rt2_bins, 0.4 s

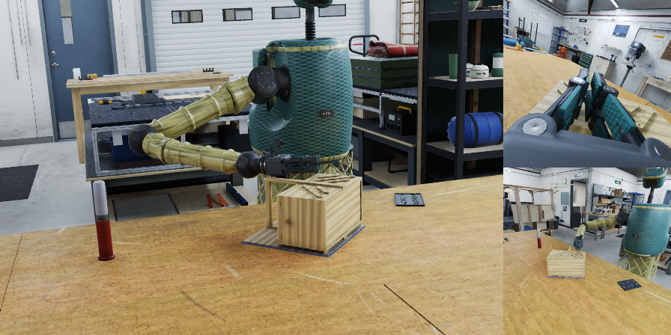R 697 -242 205, 68 73 8, 73 -68 2, 6. Base. Camera 2424 -895 626, -94 25 -22, 26 96 -5

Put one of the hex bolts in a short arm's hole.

0 127 128 126 128 128 128 255 128 128 128
